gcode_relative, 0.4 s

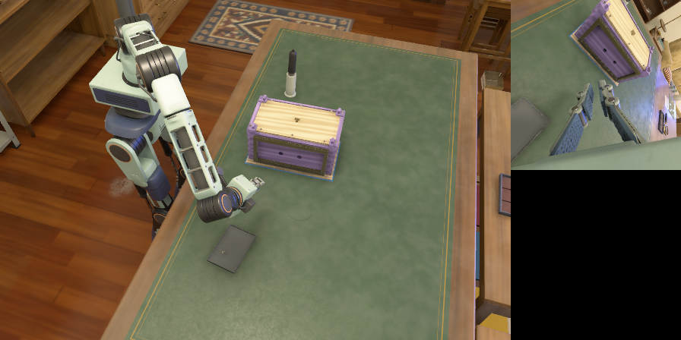R 486 -235 948, 12 78 -62, 43 52 74, 13. Base. Camera 738 -1001 2000, -20 60 -77, 95 31 -1

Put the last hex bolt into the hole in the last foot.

G91 G1 X-21.5 Y-50.8 Z-19.9 A6.3 B14.1 C-21.2 S13.2
